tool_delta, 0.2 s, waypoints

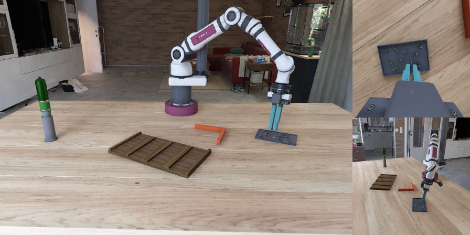R 389 378 930, -11 98 -14, -77 0 63, 6. Camera 410, 0 34 94, 100 0 0

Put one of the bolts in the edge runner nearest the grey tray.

R533508476495508472498
